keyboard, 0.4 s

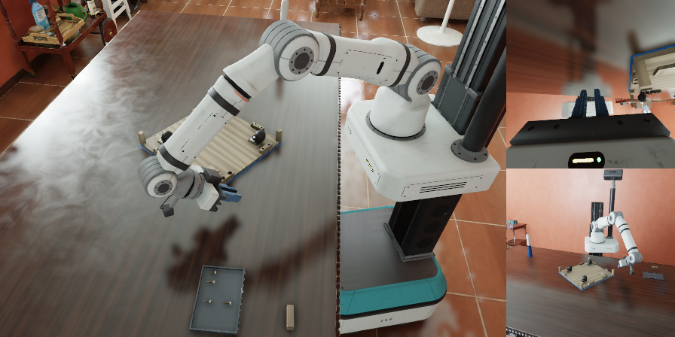R -47 723 678, 68 64 36, -48 1 88, 13. Base. Camera 776, 0 68 73, 100 0 0

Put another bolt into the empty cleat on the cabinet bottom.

> d6 r1 s27 i1 q17 l1
